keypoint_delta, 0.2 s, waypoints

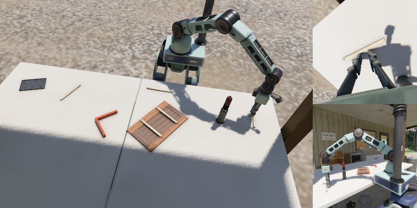R 616 998 843, 0 100 0, -44 0 -90, 24. Base. Camera 1035, 4 75 66, 100 -5 0

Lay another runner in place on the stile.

R504499498511500492489500508 B500500500
